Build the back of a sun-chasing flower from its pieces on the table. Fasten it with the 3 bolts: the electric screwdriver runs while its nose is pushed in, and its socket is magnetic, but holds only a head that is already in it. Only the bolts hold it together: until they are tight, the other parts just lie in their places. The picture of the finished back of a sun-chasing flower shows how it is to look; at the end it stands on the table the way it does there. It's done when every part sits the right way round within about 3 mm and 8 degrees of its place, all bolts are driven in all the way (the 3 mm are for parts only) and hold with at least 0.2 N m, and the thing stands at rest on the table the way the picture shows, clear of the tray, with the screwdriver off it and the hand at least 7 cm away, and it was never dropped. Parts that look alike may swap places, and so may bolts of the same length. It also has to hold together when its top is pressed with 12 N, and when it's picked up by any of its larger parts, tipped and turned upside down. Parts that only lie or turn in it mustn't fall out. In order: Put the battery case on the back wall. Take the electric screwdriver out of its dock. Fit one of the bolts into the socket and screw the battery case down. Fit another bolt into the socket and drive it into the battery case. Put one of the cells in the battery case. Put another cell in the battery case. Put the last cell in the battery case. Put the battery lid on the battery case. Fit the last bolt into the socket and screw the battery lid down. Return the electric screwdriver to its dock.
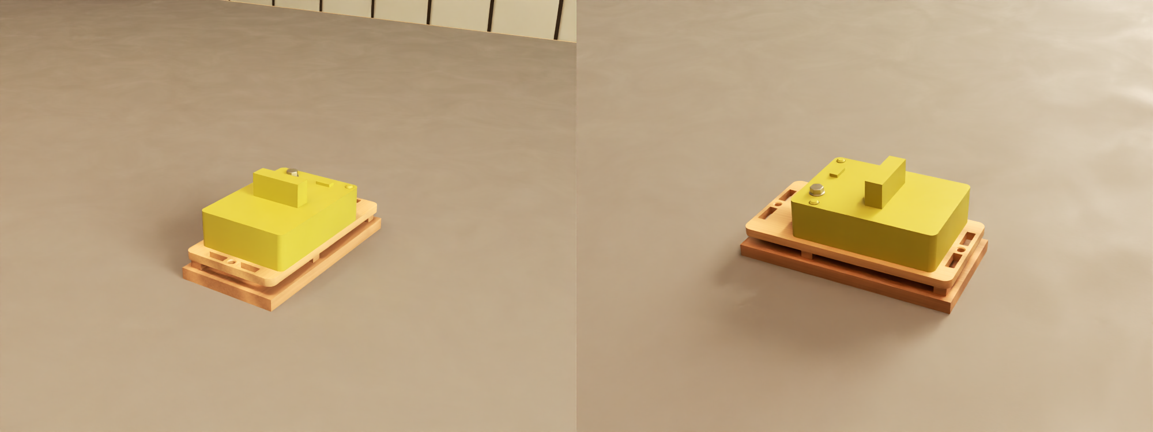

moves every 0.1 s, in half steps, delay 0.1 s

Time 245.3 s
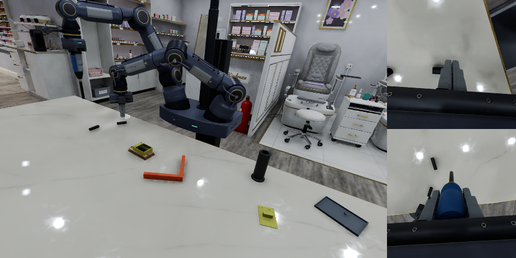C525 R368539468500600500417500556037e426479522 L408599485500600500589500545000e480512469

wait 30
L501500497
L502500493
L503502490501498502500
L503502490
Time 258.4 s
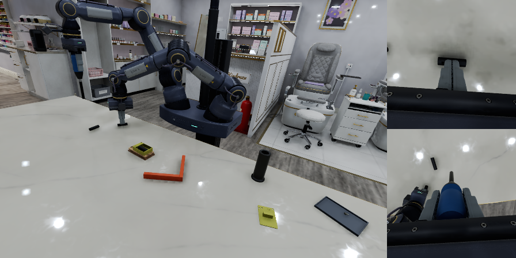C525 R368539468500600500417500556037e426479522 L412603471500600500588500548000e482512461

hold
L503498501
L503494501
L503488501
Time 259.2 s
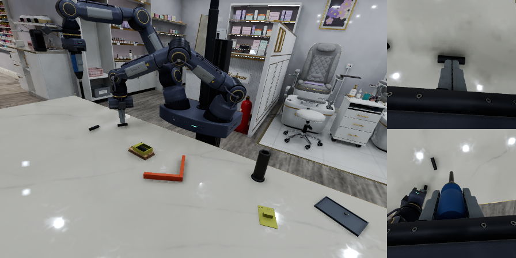C525 R368539468500600500417500556037e426479522 L412601472500600500588500548000e483511461

L500488523
L500492513
hold
L503498501
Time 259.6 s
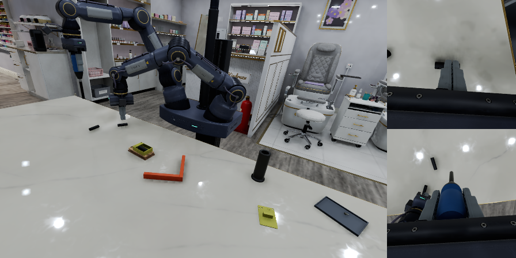C525 R368539468500600500417500556037e426479522 L411599476500600500588500548000e483510463

hold
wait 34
L502502493
L503508484
L502514482
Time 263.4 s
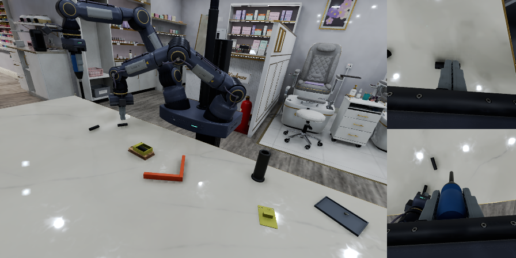C525 R368539468500600500417500556037e426479522 L411600475500600500588500548000e483510463

L502518487
L502516493
L501512497
L505506496
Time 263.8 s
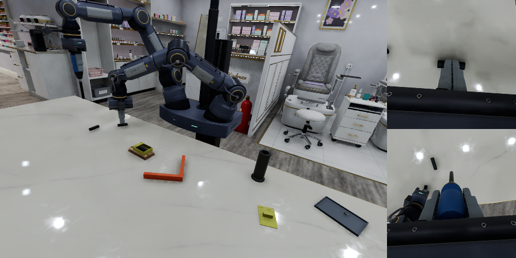C525 R368539468500600500417500556037e426479522 L411603473500600500588500548000e482512461

L507502491
L510502486
L511504483
L511502483
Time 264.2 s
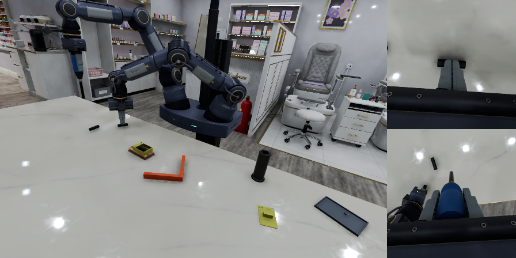C525 R368539468500600500417500556037e426479522 L412603471500600500588500548000e483512460

L511502483
L509502488
hold
L504500499
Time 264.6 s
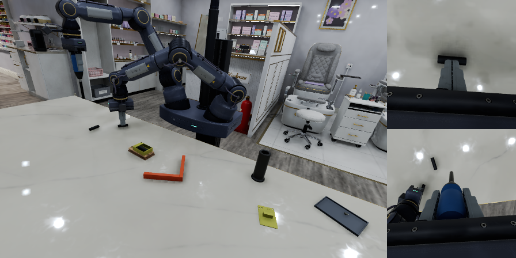C525 R368539468500600500417500556037e426479522 L414603468500600500588500548000e484511458

L503498501
L503492501
L503486501
L501482508
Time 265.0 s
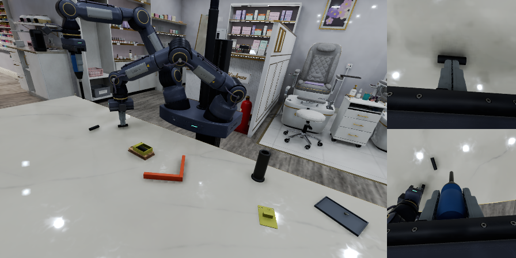C525 R368539468500600500417500556037e426479522 L414603468500600500588500548000e484511458

L500484519
L499486528
L499488528
L499490522
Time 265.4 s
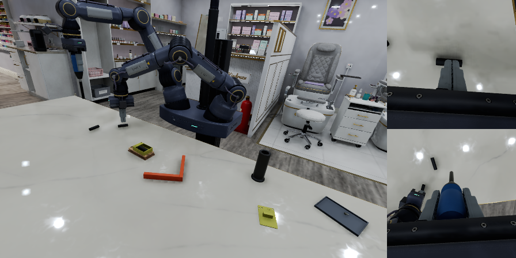C525 R368539468500600500417500556037e426479522 L413600472500600500588500548000e484509460

hold
hold
hold
hold
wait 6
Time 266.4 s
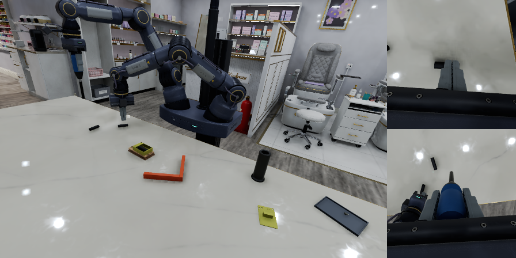C525 R368539468500600500417500556037e426479522 L413599474500600500588500548000e484509462

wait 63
L502498495498498501540
L505498483496500499540
L506498475495500498540
L507498472494500496540
L507498478495500498540
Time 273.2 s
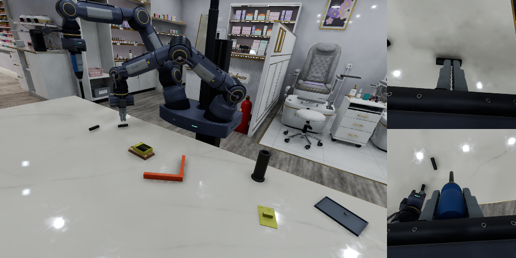C525 R368539468500600500417500556037e426479522 L413599471501600498588500548010e484509461

L504498488497500499537
hold
hold
L503504501
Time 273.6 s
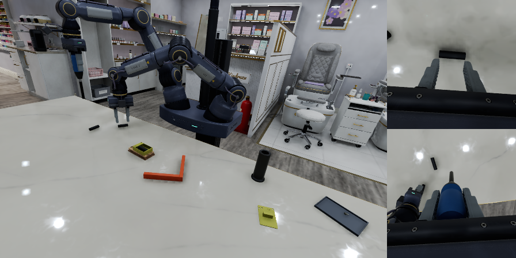C525 R368539468500600500417500556037e426479522 L414599468502600496588500548043e484509461

L503512501
L504520501
L504524499
L502518499
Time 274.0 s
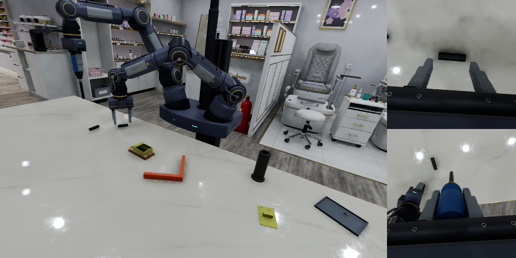C525 R368539468500600500417500556037e426479522 L414602468502600496588500548062e483510461

L502508499
hold
hold
hold
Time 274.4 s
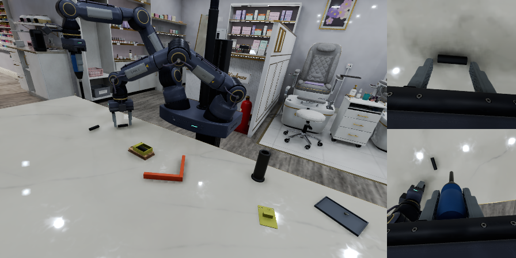C525 R368539468500600500417500556037e426479522 L414604467502600496588500548062e483511461

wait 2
L503498501498500501495
hold
L503498501500500500495
hold
L503498501501500502495
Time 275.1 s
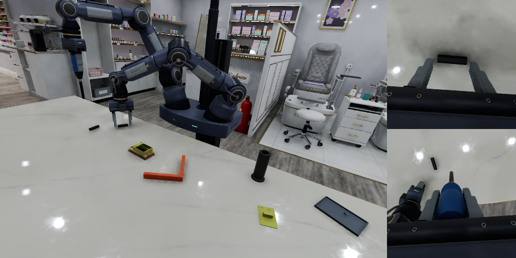C525 R368539468500600500417500556037e426479522 L414604467502600495588500548057e483511461

hold
L502498499500500500495
L502500499500500500495
hold
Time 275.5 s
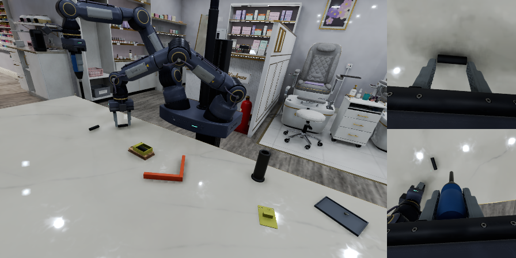C525 R368539468500600500417500556037e426479522 L414604467502600496587501548052e483511461

L503498501500500500495
hold
L503498501500500500495
L503498501500500500504
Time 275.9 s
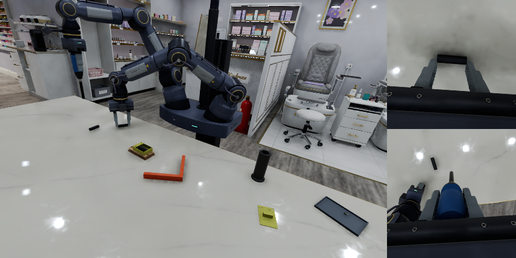C525 R368539468500600500417500556037e426479522 L414604467502600496588500548048e483511461

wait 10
L502482499
L506460498501498502500
L514434485501484502500
L525422468501468502500
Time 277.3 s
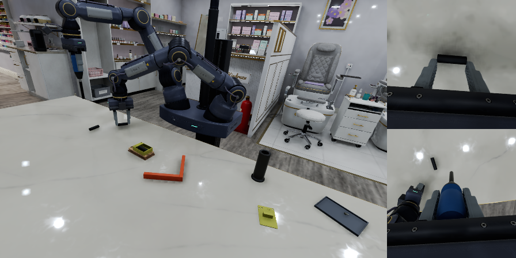C525 R368539468500600500417500556037e426479522 L414601467502600496587500549048e484509461

L536438451501452502500
L545462440501438502500
L551484433500432500500
L551490433502432499500
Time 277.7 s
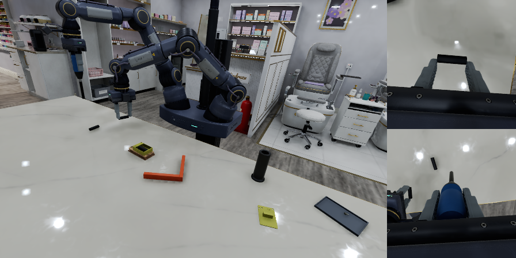C525 R368539468500600500417500556037e426479522 L420589458501600497568501573048e492500457

L551492433503432501500
L548492432501432502500
L550494432500430500500
L549494434502432499500
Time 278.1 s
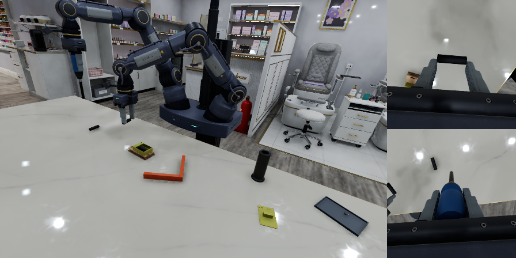C525 R368539468500600500417500556037e426479522 L430587444502600499525500597048e500495453

L550494432502432499500
L546492433500434500500
L548492432499432498500
L551492433501432497500
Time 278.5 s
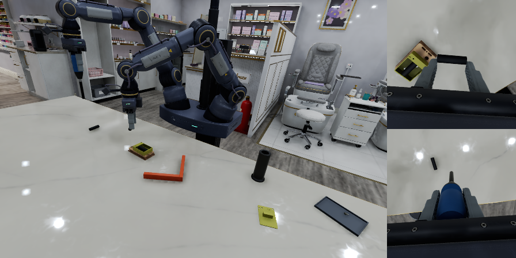C525 R368539468500600500417500556037e426479522 L439586430502600501478499597048e506492449

L549494434501432497500
L546496433501432497500
L544506438501438497500
L538518446499448498500
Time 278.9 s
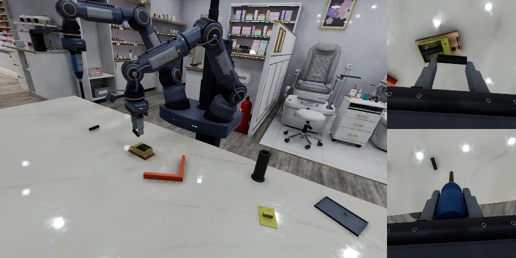C525 R368539468500600500417500556037e426479522 L449586416503600503434499575048e510491446

L525530468500468500500
L512536487
L504528499500498500500
hold
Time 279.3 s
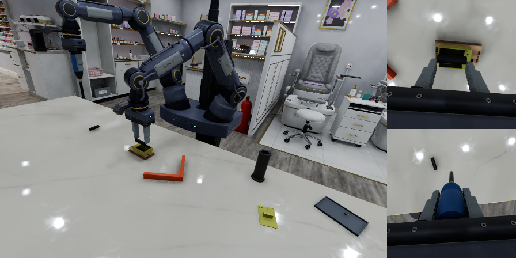C525 R368539468500600500417500556037e426479522 L454591409503600505417499556048e510493443

hold
hold
L503498501
hold
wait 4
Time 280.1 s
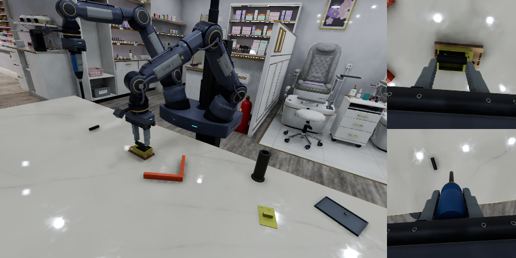C525 R368539468500600500417500556037e426479522 L454593409503600505417500556048e510494443

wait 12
L503500501501500502500
L503504503504500505500
L503506503506498511500
L503508503507498513500
L504510501508500512500
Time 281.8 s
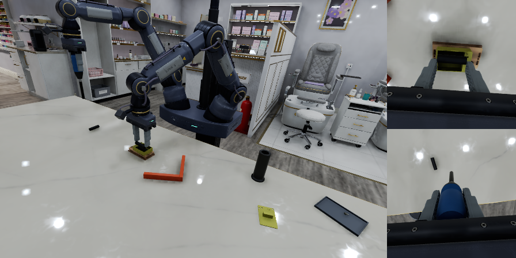C525 R368539468500600500417500556037e426479522 L454594409498600507417494555048e511494441

hold
L502502499501500504500
hold
L503498501
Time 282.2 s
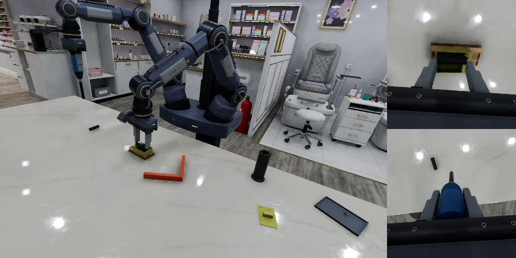C525 R368539468500600500417500556037e426479522 L454595409494599510417489555048e513494439

hold
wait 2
L503504501
L503508501
L504508501499500498500
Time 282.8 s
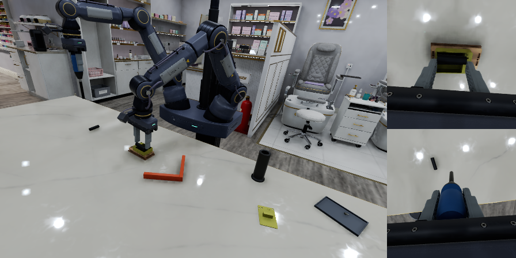C525 R368539468500600500417500556037e426479522 L454596409494599510417489555048e513494439

L506504498498500494500
L504504499494500489500
L502504499492500488500
L501504502492502490500
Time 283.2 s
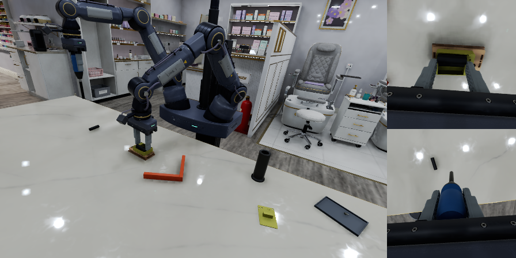C525 R368539468500600500417500556037e426479522 L455597409499600508417495556048e511495439

L503504501
L501502502497500499500
hold
L503498501500500500500
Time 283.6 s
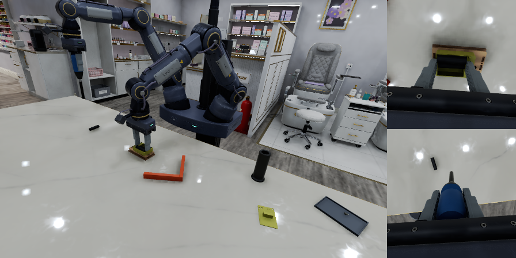C525 R368539468500600500417500556037e426479522 L454598409502600505417499556048e508496441

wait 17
L502500499
hold
L502500499
L500500500
L500502500
